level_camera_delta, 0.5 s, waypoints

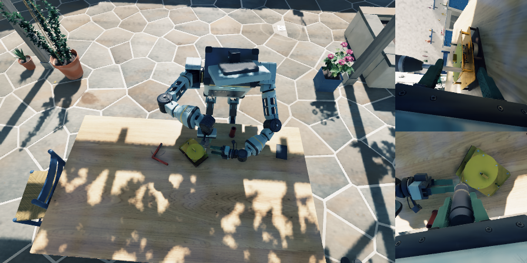R 60 1182 621, 1 100 1, -100 1 6, 34. L 109 1349 635, -94 17 28, 16 99 -5, 66. Base. Camera 2187, 0 86 50, 100 0 0

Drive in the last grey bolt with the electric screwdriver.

R499497499500500500490 L500500500 B500500500
